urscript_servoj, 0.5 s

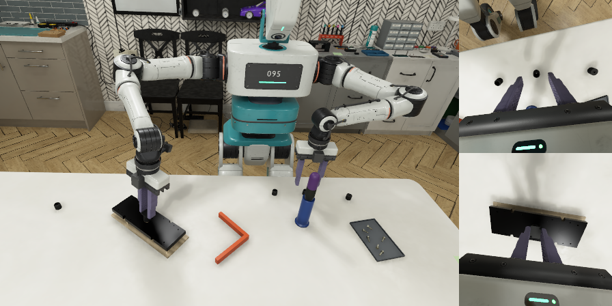R joints 106 56 -121 86 -87 74 -114, 510 -414 73, 4 -13 -99, 61 79 -8, 25. L joints 88 40 -98 122 84 -83 78, 358 133 62, 0 0 -100, 7 100 0, 62. Torso joints 309. Base. Camera 1098 -203 718, -81 5 -58, 3 100 4
servoj([1.8468, 0.9759, -2.1177, 1.4973, -1.5259, 1.2976, -1.9967]) # right
rq_move(204) # right
servoj([1.5285, 0.6999, -1.7102, 2.1243, 1.4629, -1.4464, 1.3638]) # left
rq_move(131) # left
set_torso([0.309])
set_base([0.000, 0.000, 0.0000])

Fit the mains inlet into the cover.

servoj([1.7969, 1.0037, -2.0722, 1.3860, -1.3934, 1.2884, -2.1549]) # right
rq_move(254) # right
servoj([1.5287, 0.7001, -1.7100, 2.1251, 1.4629, -1.4466, 1.3650]) # left
set_base([0.000, 0.000, 0.0004])
